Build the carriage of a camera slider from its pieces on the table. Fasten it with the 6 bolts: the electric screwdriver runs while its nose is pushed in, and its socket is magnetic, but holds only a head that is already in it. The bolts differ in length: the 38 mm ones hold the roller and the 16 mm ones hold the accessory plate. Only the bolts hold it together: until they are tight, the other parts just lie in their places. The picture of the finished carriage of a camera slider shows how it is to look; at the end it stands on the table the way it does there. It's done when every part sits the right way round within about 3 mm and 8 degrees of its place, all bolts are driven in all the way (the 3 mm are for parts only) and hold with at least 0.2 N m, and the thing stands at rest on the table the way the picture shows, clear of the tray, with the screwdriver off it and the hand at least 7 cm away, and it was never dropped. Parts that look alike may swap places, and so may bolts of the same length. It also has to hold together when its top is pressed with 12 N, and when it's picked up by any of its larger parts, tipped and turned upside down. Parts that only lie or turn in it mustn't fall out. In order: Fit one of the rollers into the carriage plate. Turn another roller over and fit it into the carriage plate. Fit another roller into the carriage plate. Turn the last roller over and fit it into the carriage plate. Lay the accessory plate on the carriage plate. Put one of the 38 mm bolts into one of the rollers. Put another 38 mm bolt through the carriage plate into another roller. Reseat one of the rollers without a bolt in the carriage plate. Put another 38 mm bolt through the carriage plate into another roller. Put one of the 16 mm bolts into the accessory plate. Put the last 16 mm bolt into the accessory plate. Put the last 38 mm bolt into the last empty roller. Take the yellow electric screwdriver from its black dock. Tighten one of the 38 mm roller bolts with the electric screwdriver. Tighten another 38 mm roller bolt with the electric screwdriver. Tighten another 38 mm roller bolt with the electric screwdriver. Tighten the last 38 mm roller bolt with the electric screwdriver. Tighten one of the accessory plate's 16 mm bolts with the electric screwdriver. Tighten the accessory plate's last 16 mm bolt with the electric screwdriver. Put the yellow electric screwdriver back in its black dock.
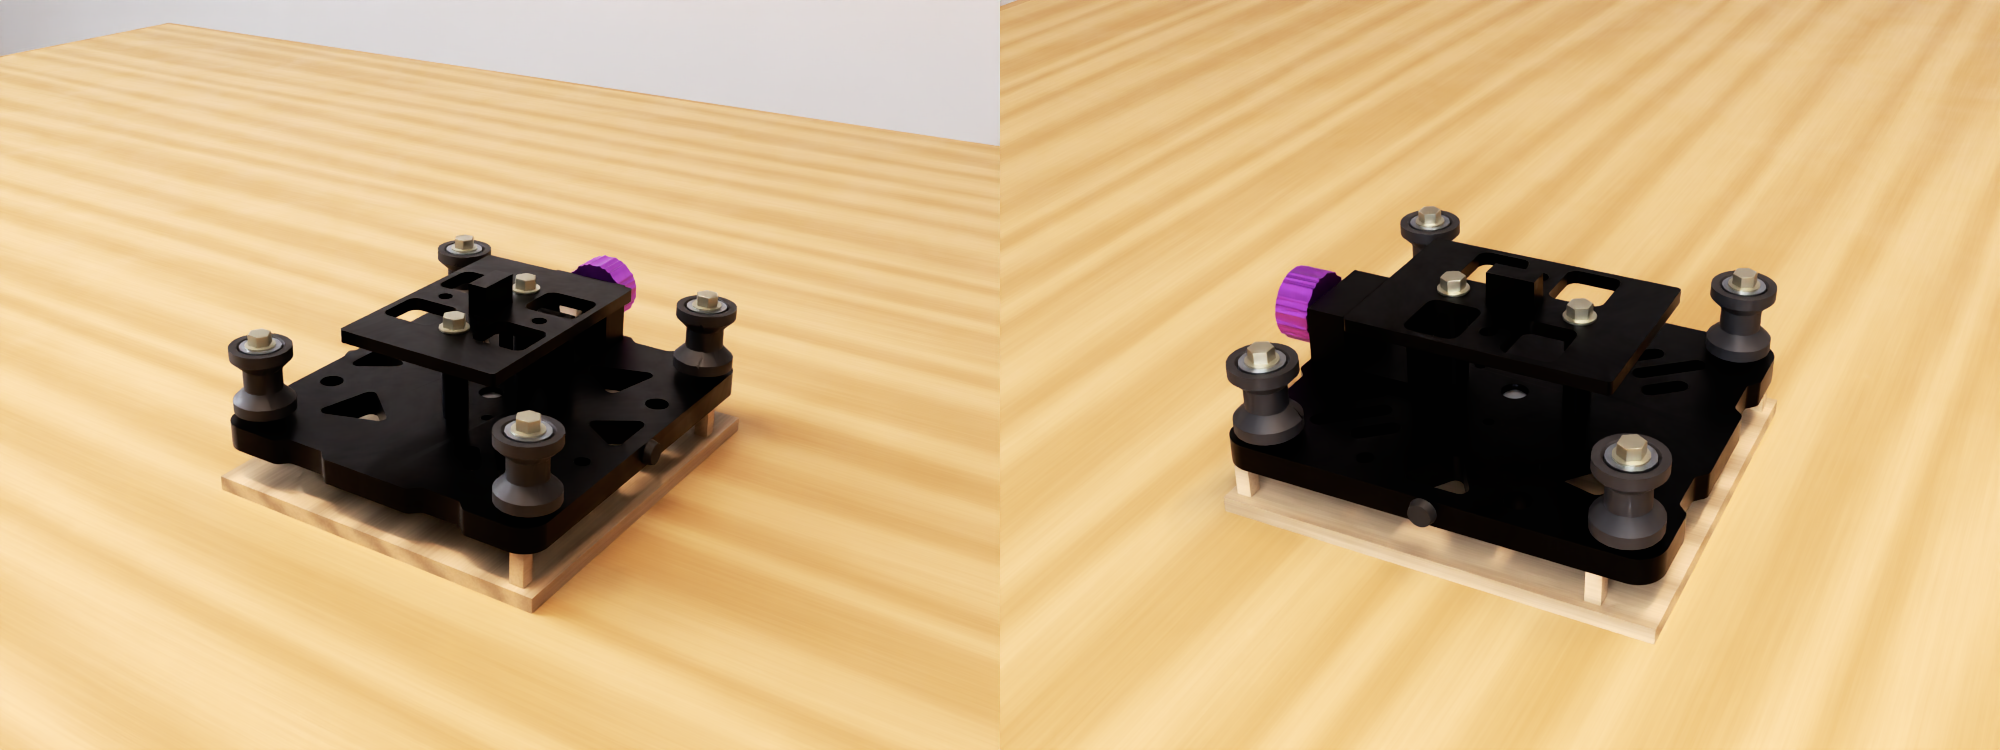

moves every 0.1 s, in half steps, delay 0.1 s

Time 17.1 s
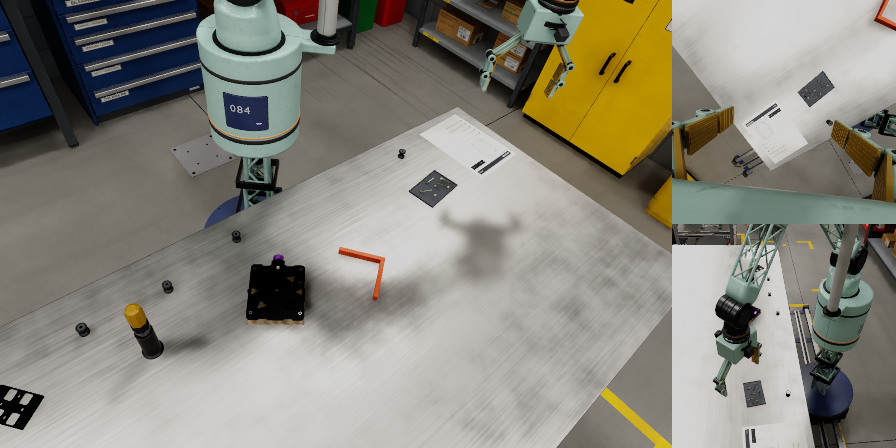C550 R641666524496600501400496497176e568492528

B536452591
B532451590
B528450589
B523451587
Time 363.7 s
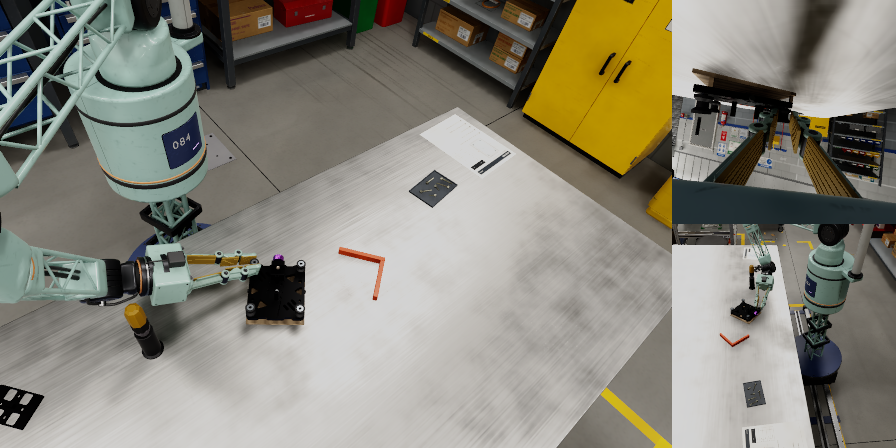C550 R467738412586529541457501590023e392606328

hold
hold
hold
hold
hold
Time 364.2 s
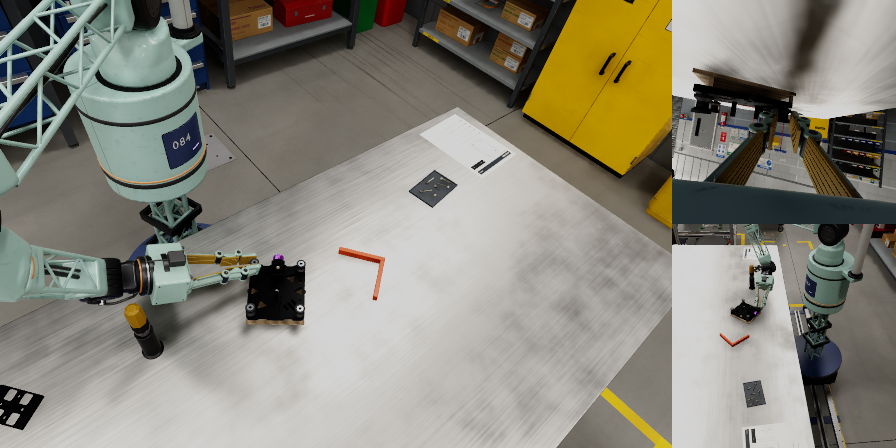C550 R467738412586529541457501590023e392605328

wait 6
R500500500500500500514
R499500498500500500513
hold
R500500500
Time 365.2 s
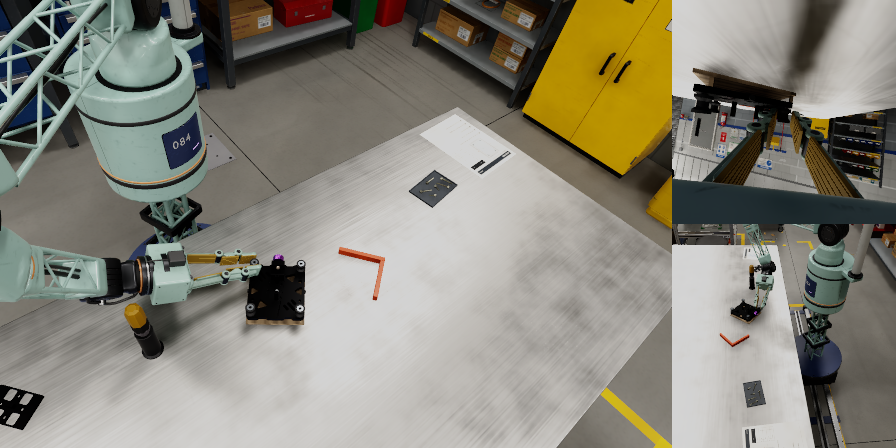C550 R467738412586529542456501590036e392605328

hold
R495494498
R487486494
R475476490
R468470488
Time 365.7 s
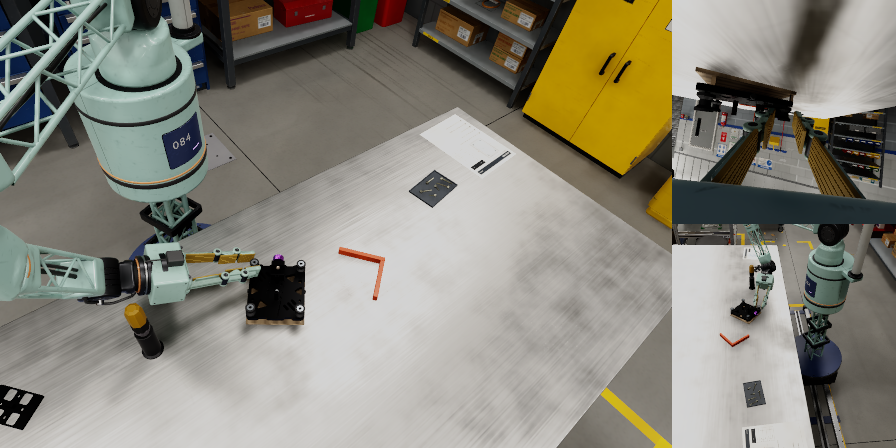C550 R466736411586529541457501590036e390603328

R472476489
R487490494
hold
hold
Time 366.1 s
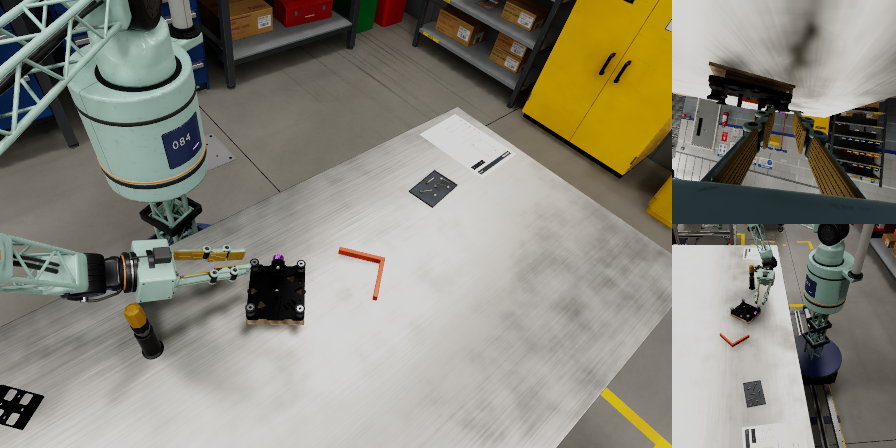C550 R461732409586529541457501590036e383598329

hold
hold
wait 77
R500496500
R498482501
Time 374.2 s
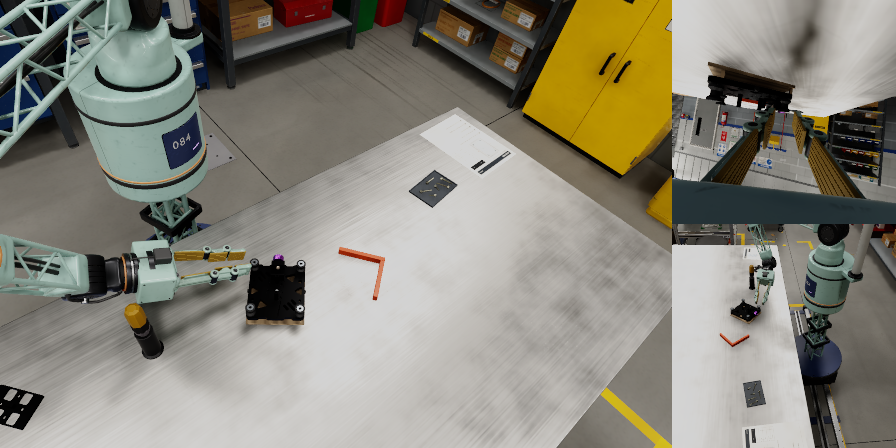C550 R461732409586529541456501590036e384598329

R490472502501504502496
R455472506500512504500
R421478510496518508500
R400484511494520513500
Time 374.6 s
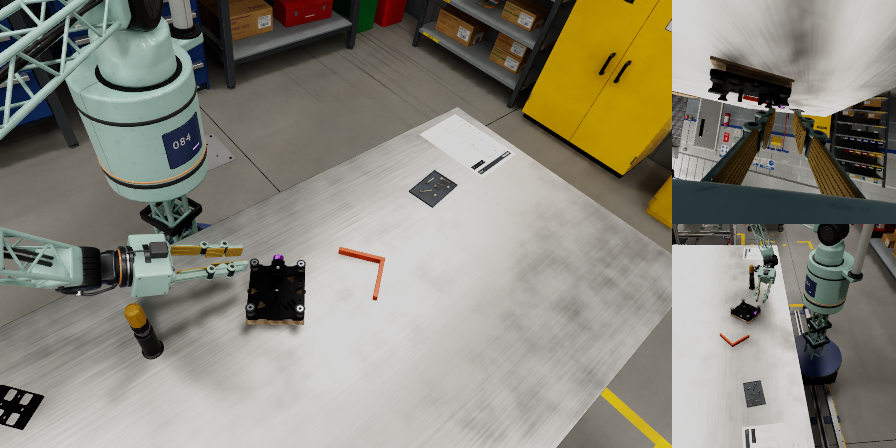C550 R458728410587531538460500592032e377593330

R398488506491520516500
R395490498486514520500
R393492488481508524500
R404496478477500530500
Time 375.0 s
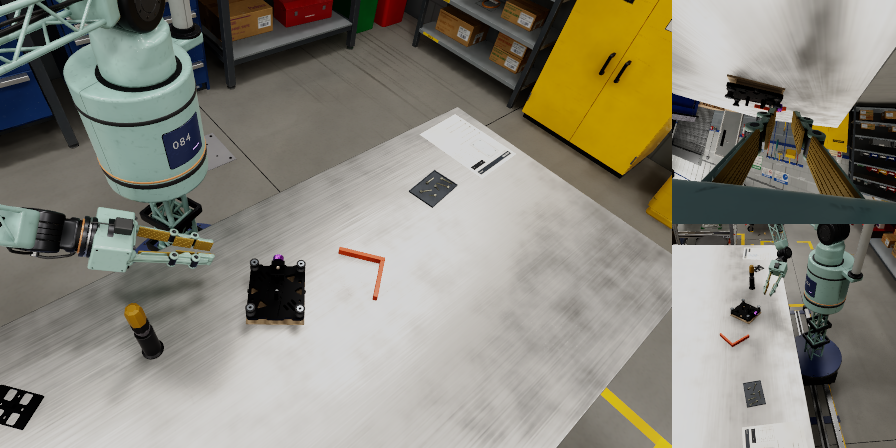C550 R437725411589541521475504597032e342587339

R414498470476494532500
R422496467474488533500
R425496464474486533500
R431496462475484530500
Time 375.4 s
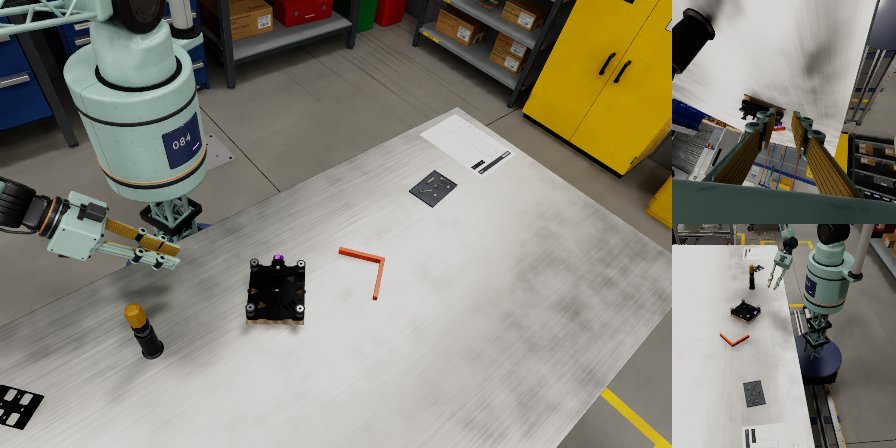C550 R419724406579560512472516595032e329567349

R434498458475484530500
R435498456475484530500
R438498453476484532500
R439498450478482532500
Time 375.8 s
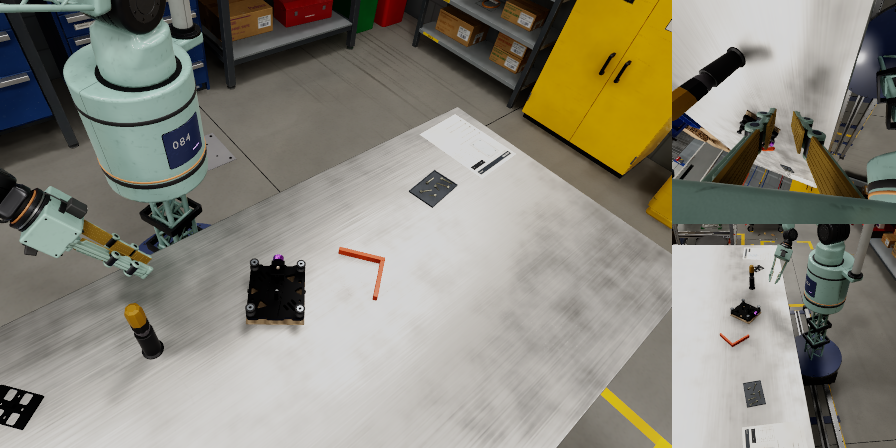C550 R404724398564576507459527587032e331549355

R440500447478480532500
R437498451475480530500
R436498449476482532500
R435500445478482532500
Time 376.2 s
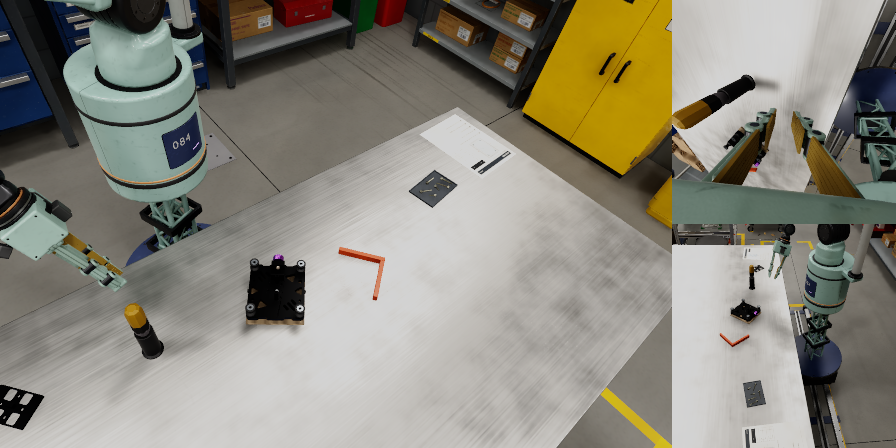C550 R392724388548588501443531576033e337537358

R436504436478482532500
R434504430478480532500
R436502430478480534500
R437502427480480533500
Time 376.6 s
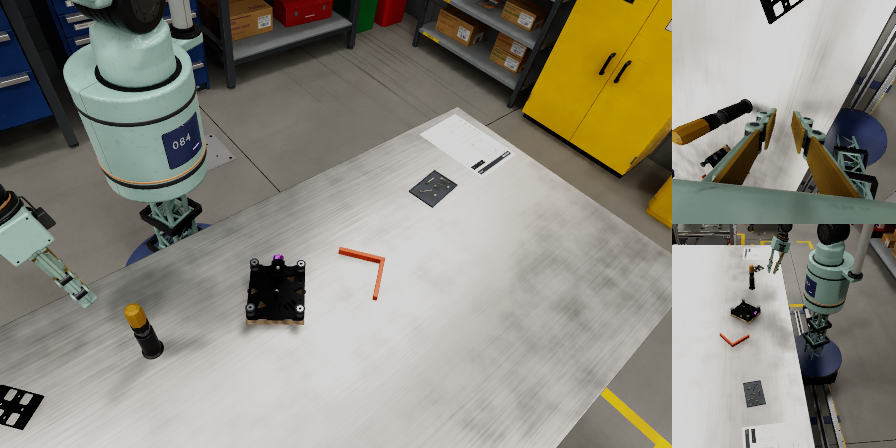C550 R378725377531595492428529563032e341530361

R438502425480480533500
R439502420480480533500
R445504414480480533500
R454508404480480533500
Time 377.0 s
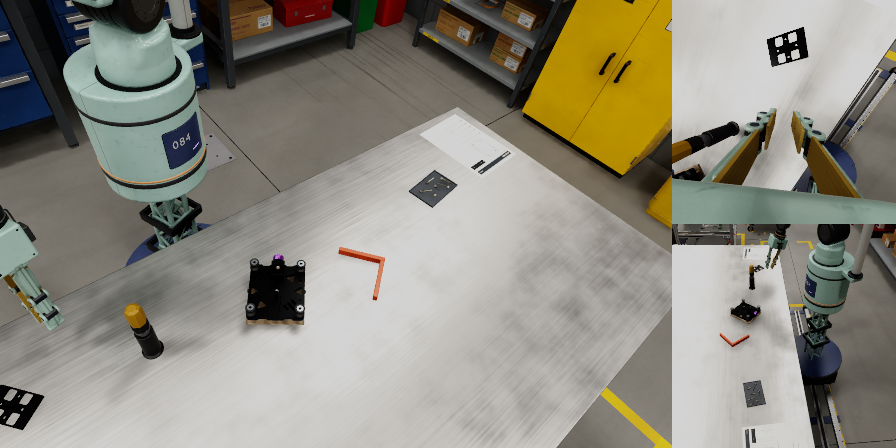C550 R365725362514597482415521547032e345527361

R463510399480478533500
R475514390480478533500
R484518387481480530500
R489528395482484528500
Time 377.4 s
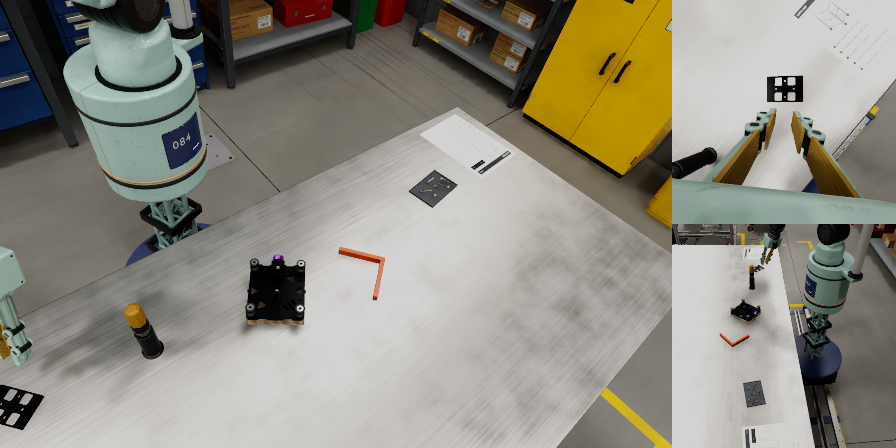C550 R357728342499596471405509531032e352530356

R492534407485488523500
R497536439488492515500
R500534472
R502522493
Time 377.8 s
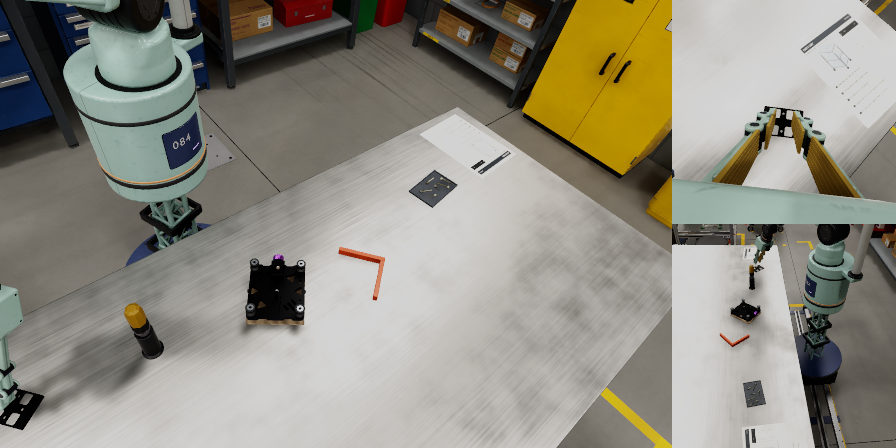C550 R354734325490592463402498521032e359538349

hold
R504500499
hold
hold
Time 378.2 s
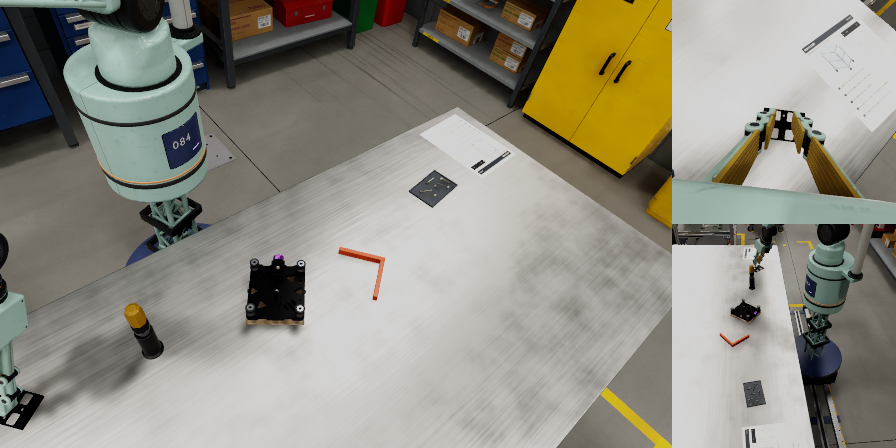C550 R355737324488592461402497521032e360542347

hold
hold
hold
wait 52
R499510498
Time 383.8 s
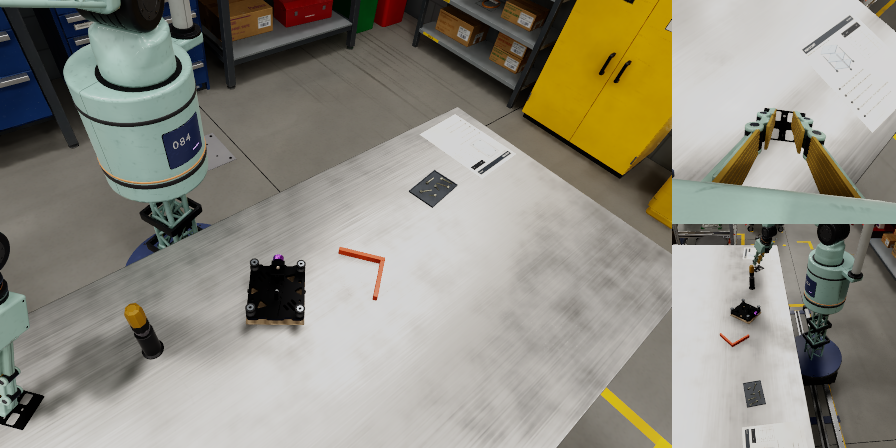C550 R355737324488591461402497521032e360542347

R499522498500502500500
R497530499
R498528501
R498522501
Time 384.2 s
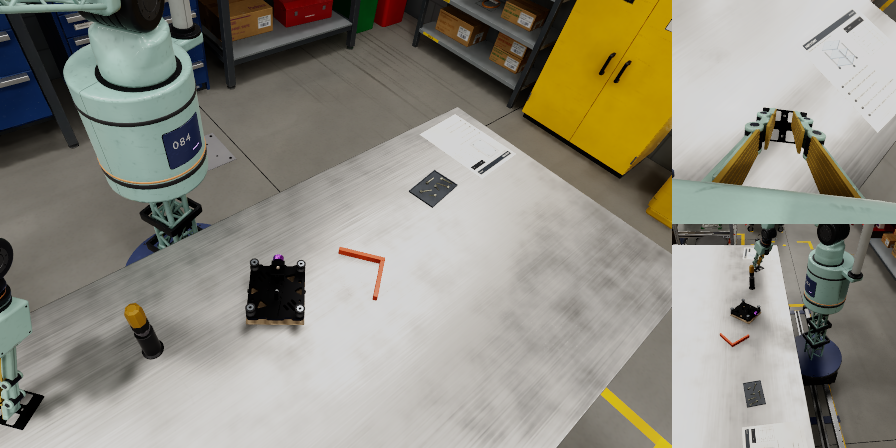C550 R354741323488591461403497522032e360546346

R500516500
R500508500
R500502500
hold
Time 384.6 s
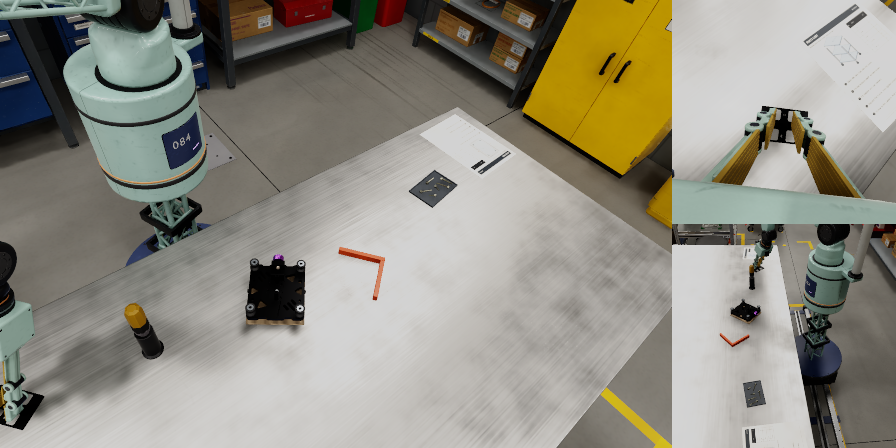C550 R354744323488591461403497522032e360550344

R500500500500500500468
hold
hold
hold
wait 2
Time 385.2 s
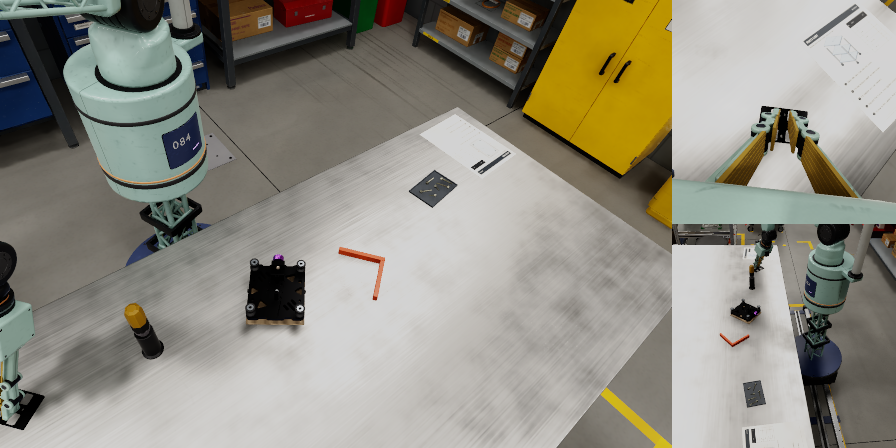C550 R354744323488591461403497522017e360550344

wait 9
R500496500
R499484498
R497470499
R499462503
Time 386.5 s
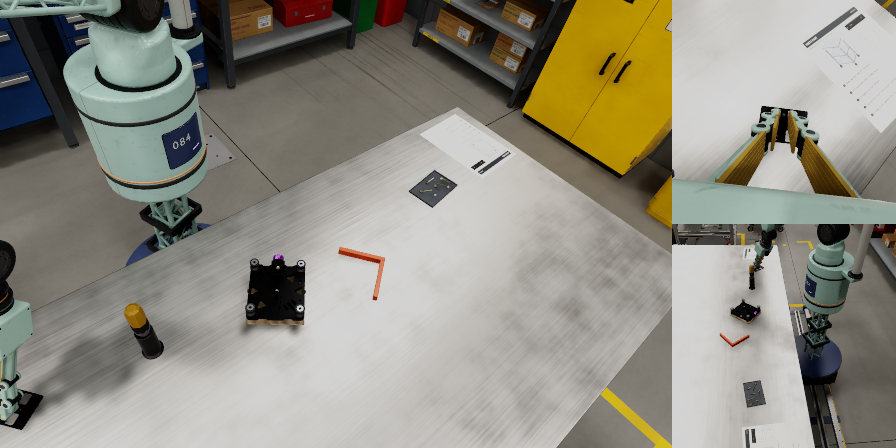C550 R354742323488591461403497522017e360549345

R501464504
R501478502
R500492500
hold
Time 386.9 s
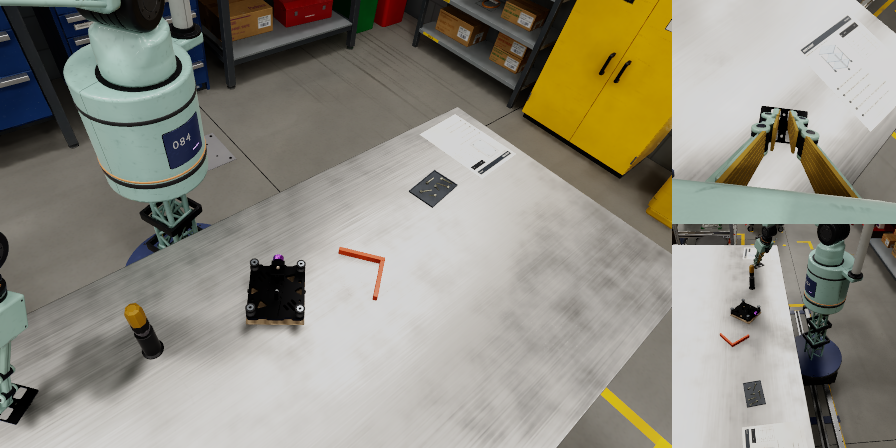C550 R354736324488591461403497522017e360542348

hold
hold
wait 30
R501492502
R501478504
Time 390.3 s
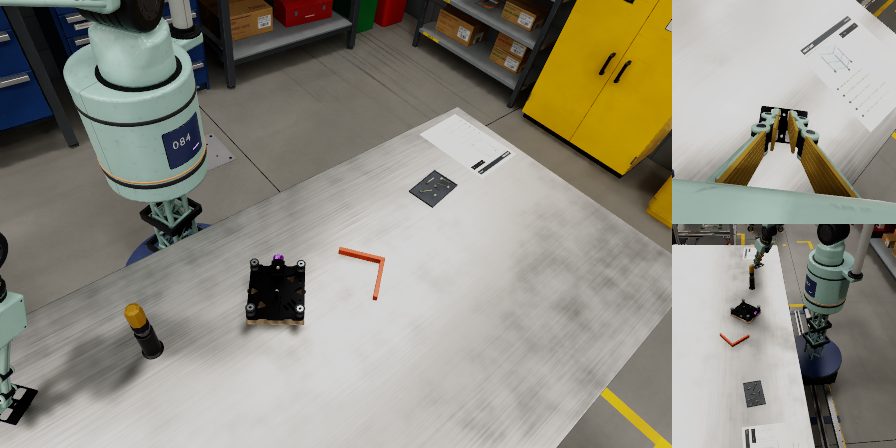C550 R354736324488591461403497522017e360542348

R506462521504504499500
R513452553509512497500
R521448582515520494500
R529452596519526493500
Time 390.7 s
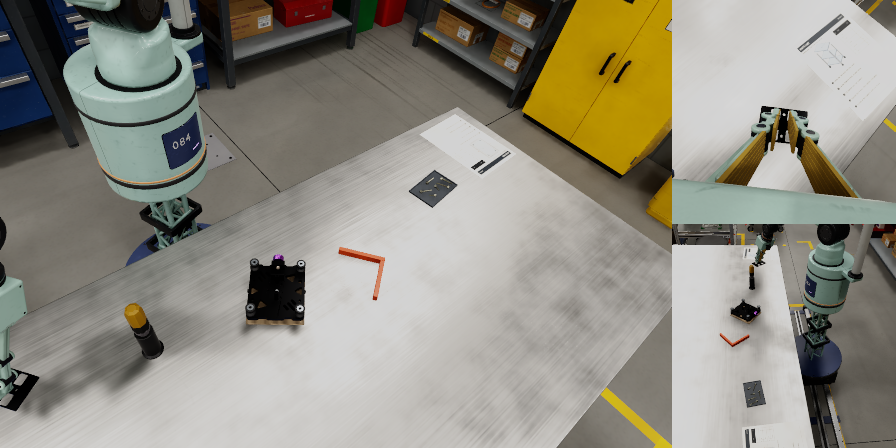C550 R356728331488593465404498527017e362534351

R536458598521528492500
R543464595523530494500
R553470593524530495500
R564476587525530497500
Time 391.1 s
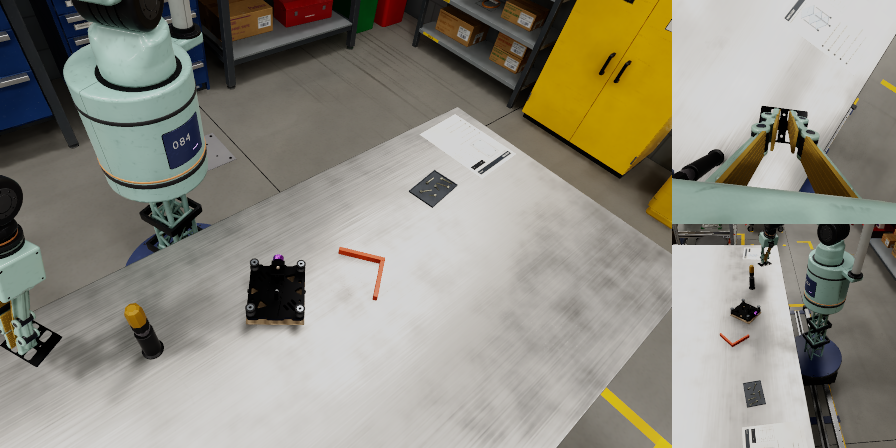C550 R364719350487597479411498546017e370521357

R573480584522530501500
R583484576520530503500
R588488572519528506500
R589490569517528506500
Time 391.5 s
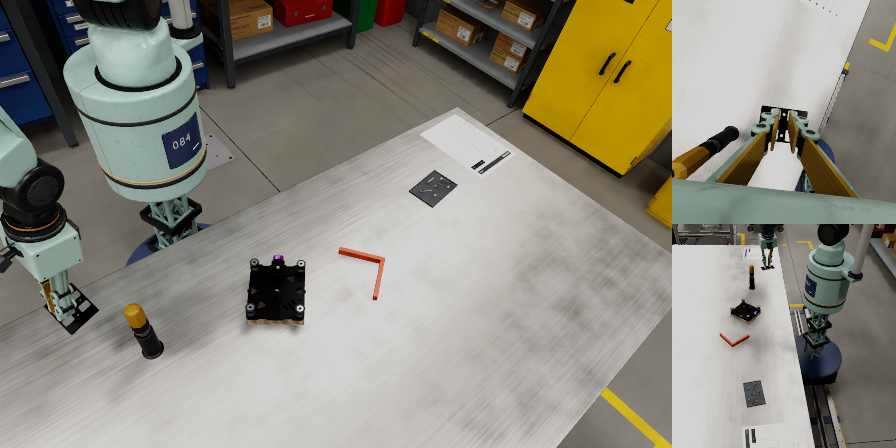C550 R380715367483598494423491563017e389515359

R587494568515526507500
R591498567512526509500
R591502562508524510500
R589504557506522511500
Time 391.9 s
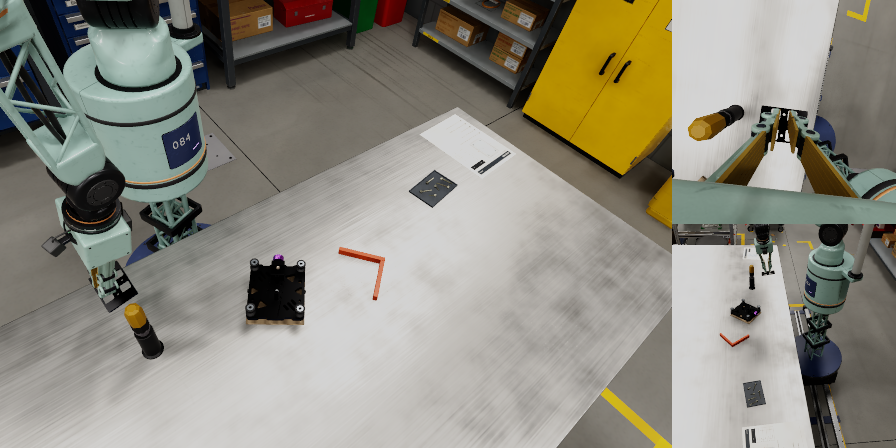C550 R398713380477597506437481575017e416514361

R587502551504520511500
R586502547502520510500
R589502546500520511500
R591502545497520510500
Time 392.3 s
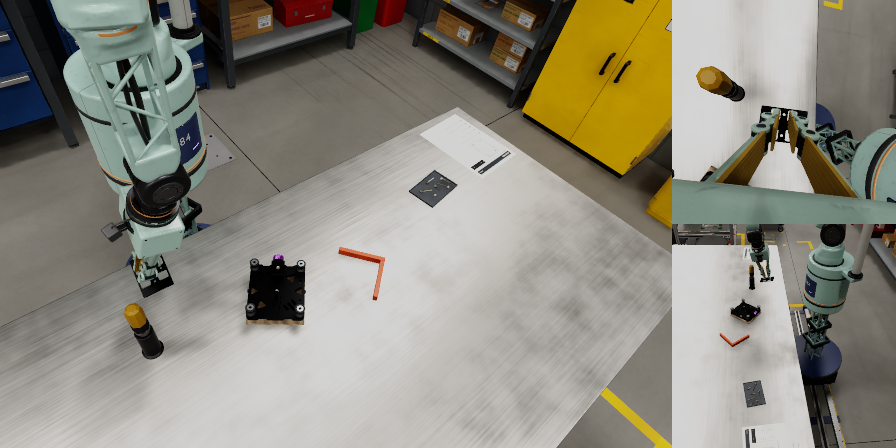C550 R416713390469595510451475584017e444516367

R595502544496520508500
R595502540495518508500
R597504537492518507500
R601506531489518506500
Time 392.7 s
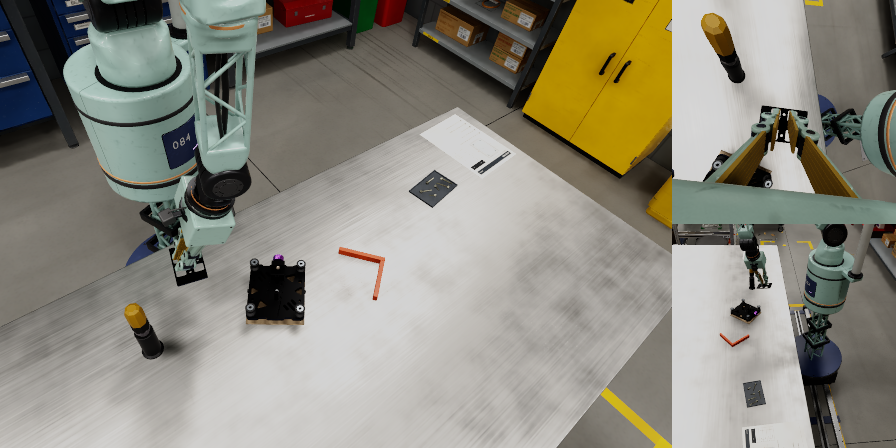C550 R436714398463592510465476591017e471518379

R604506523489518506500
R609506511489520504500
R611510502486522503500
R612512493485522499500
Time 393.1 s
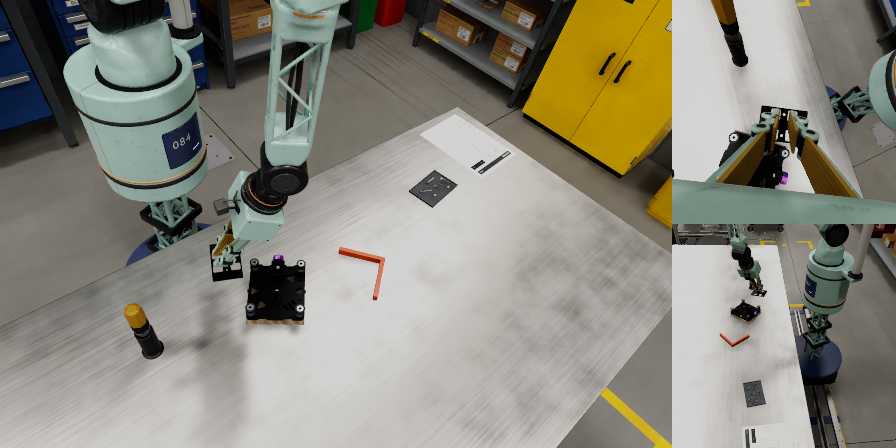C550 R458715402459591507479484596017e492520394

R610514487484520497500
R605518483486518497500
R595524480487516499500
R566530482490510497500
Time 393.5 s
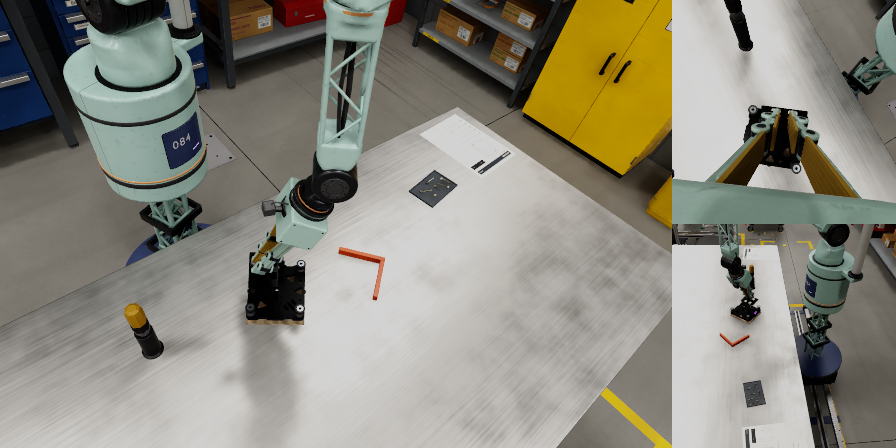C550 R481718399459591503493494600017e505524405

R530534489
R504526494498500494500
hold
hold
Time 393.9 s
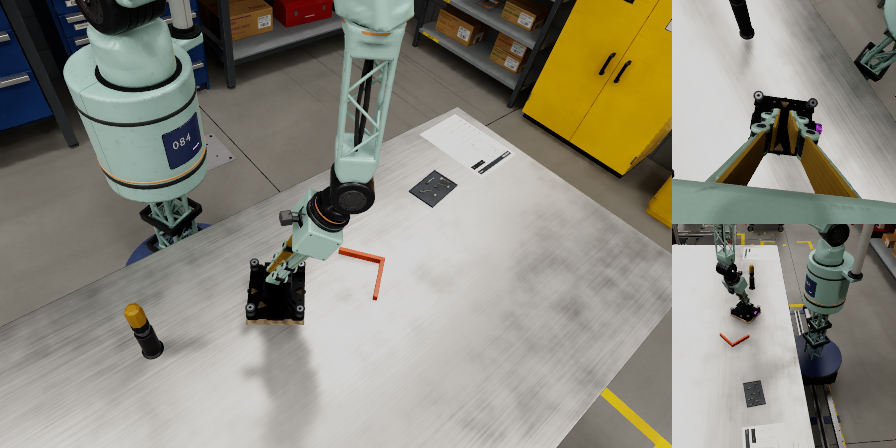C550 R487724397459591502497496600017e510530406

hold
hold
hold
hold
hold
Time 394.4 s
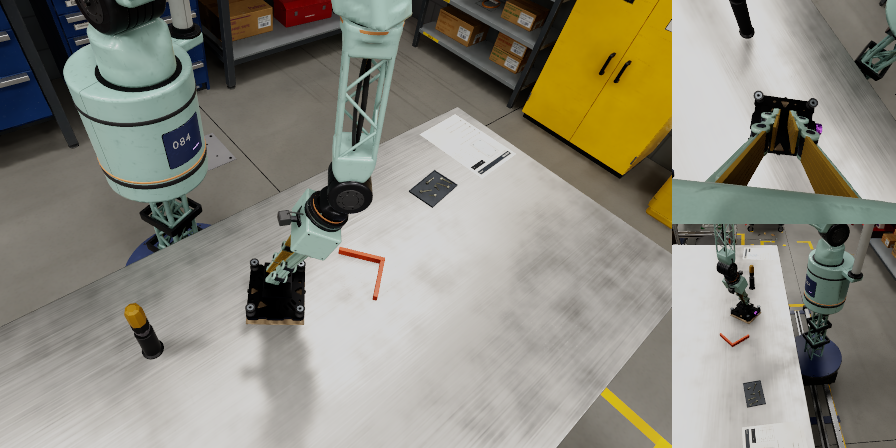C550 R487724397460592502496497600017e509530405

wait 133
R500502500
R498506501499500498500
R496510501500500496500
R496512501500500494500
R498512501502500493500
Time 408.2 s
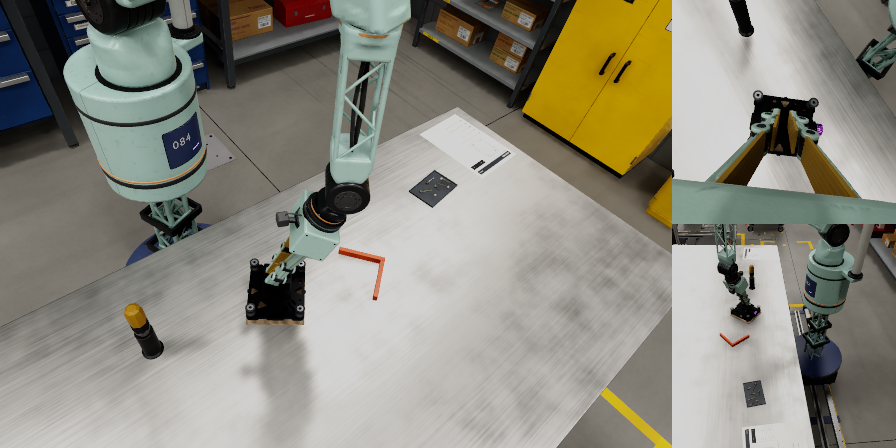C550 R486726397462592502496497600017e509530405

R498510501500500496500
R499508498
R500506500
R500504500
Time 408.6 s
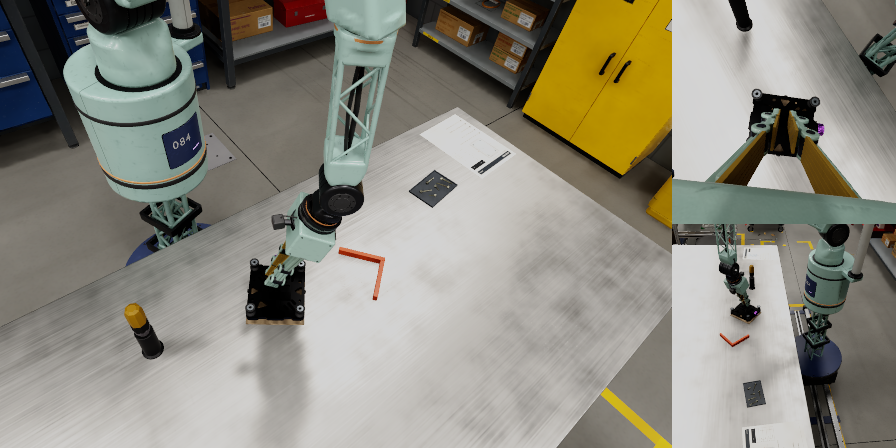C550 R486728397464593502496496600017e509531403

R498504501
R499504498
R499506498
R500500500
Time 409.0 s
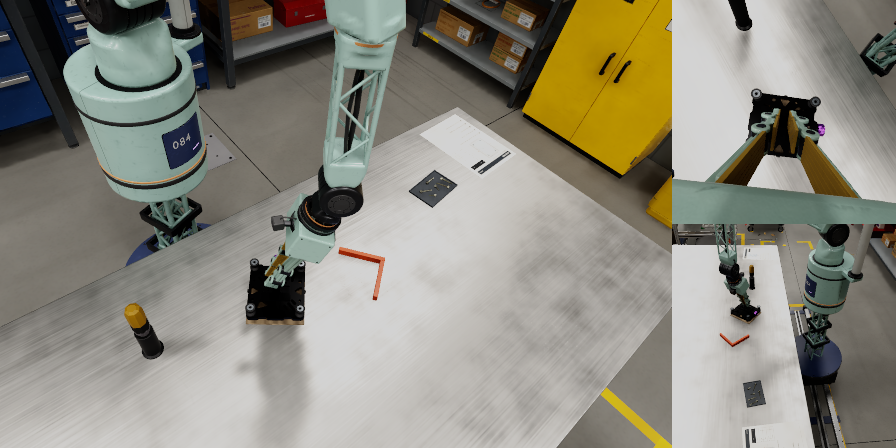C550 R486728397464593502496496600017e509532403

R500500500
hold
hold
hold
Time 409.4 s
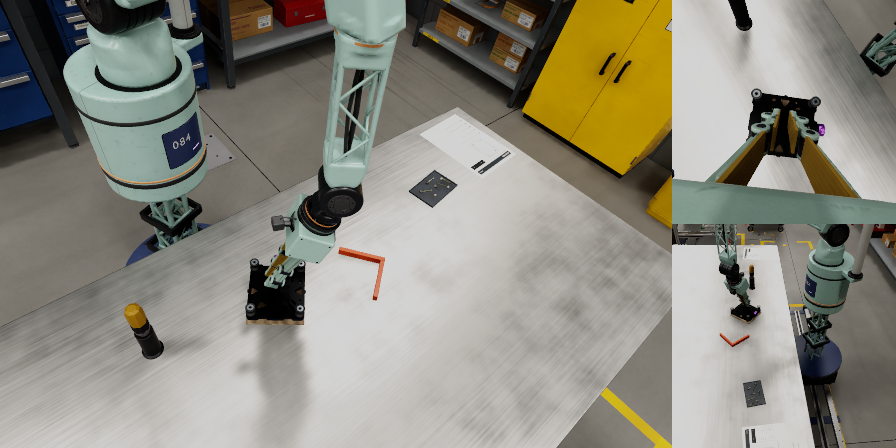C550 R486728397464593502496496600017e509532402

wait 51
R500500500500500500514
R500500500500500500513
hold
hold
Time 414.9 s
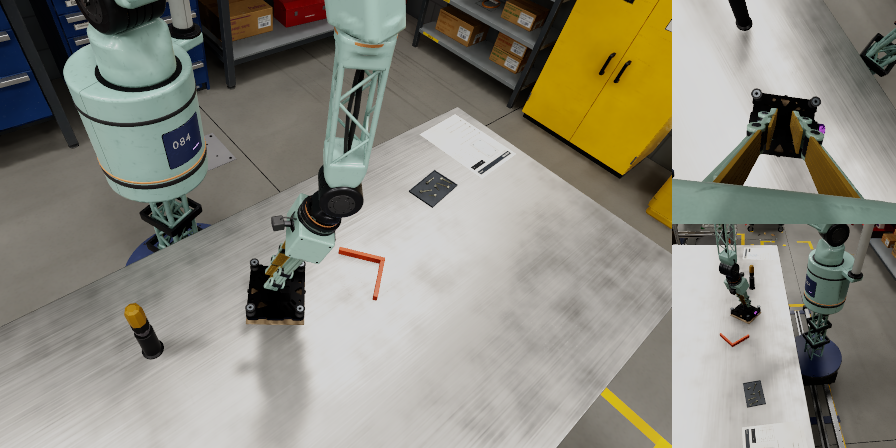C550 R486728397464593502496496600032e509532402

hold
R502492499
R504482500
R510466503
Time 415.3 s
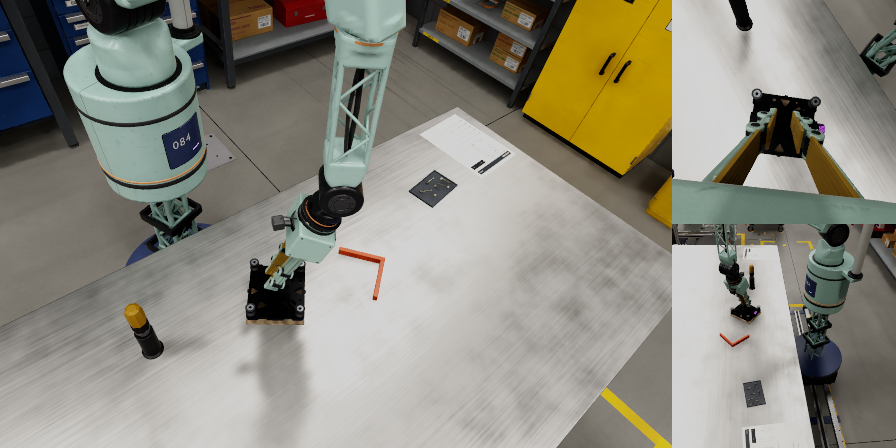C550 R486727397464593502496497600030e509532403

R512456504
R511460502
hold
hold
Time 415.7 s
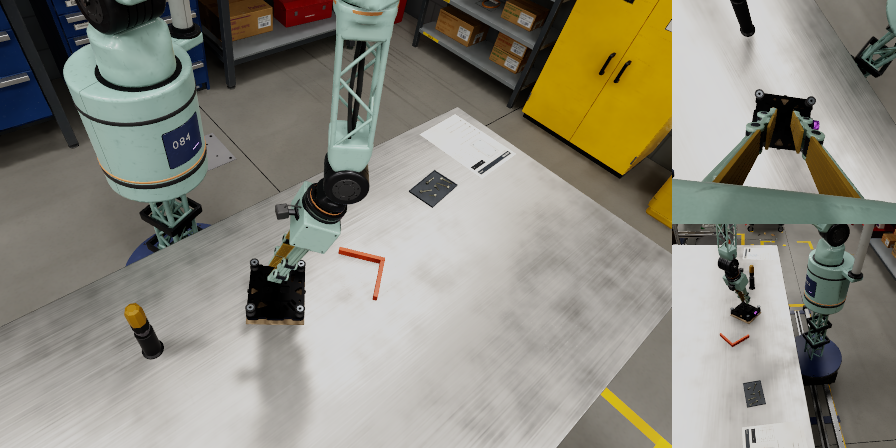C550 R488720398464593501496497600030e507524407

hold
hold
hold
R500500500
hold
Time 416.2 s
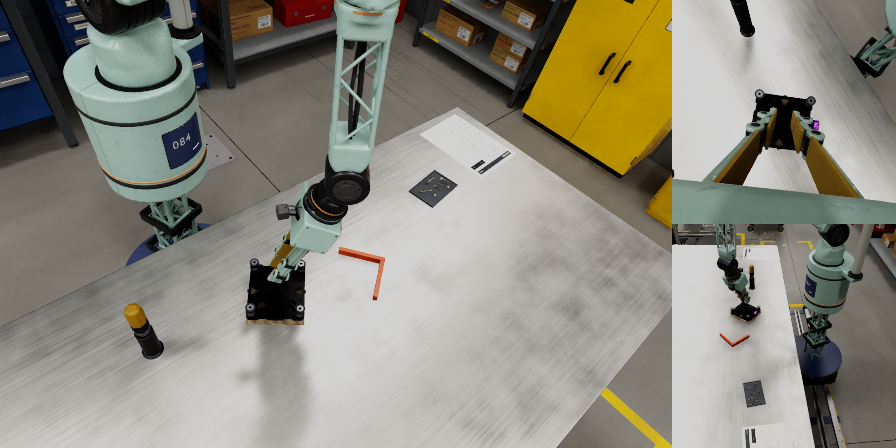C550 R488720397464593502496497600030e506524407

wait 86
R502492499
R503480501
R521476516497494497500
R548484538494484496500
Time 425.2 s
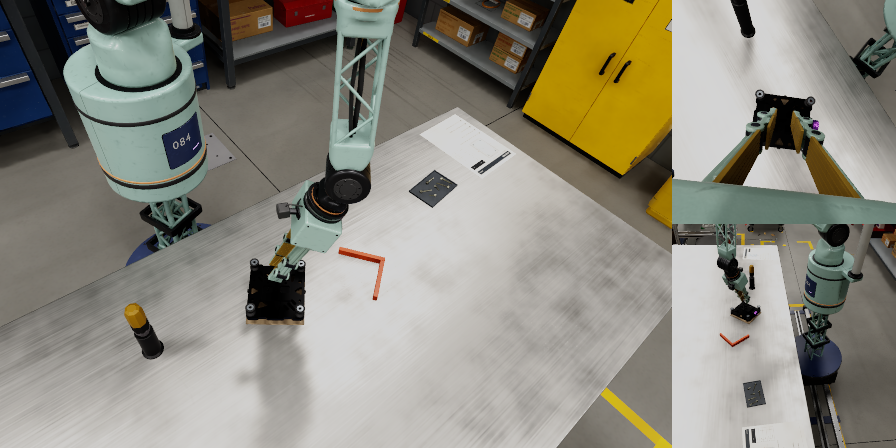C550 R488718397464593502496497600030e506523407

R571496559492474495500
R579506571491470493500
R581510575493472488500
R581510575496474482500
